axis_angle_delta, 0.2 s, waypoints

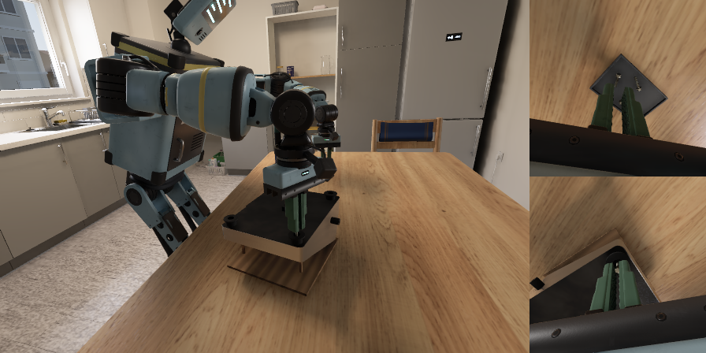R 574 -491 162, 0 0 -100, -57 -82 0, 6. L 591 180 72, 0 0 -100, -98 -20 0, 12. Base. Camera 652 -931 419, -27 90 -34, 96 27 -7

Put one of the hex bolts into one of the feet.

right position: -0.1 0.0 -0.2; gripper: 0.0
base: 0.0 0.0 0.0
